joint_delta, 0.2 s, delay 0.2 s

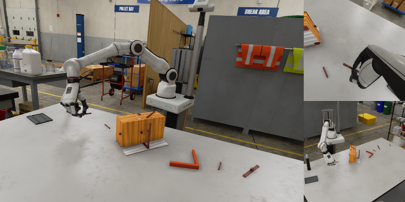R joints 24 53 62 3 76 -70, 701 -187 83, -41 14 -90, 87 35 -34, 0, tips 24 54 155, 26 77 157, 9 62 96, -14 58 85, -31 57 77. Torso joints 484. Base. Camera 1276 663 503, -80 -52 -30, -57 82 10

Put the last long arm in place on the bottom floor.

R456489475388538729501t501503499i500497499m500500500r500500500l501500500 B500500500
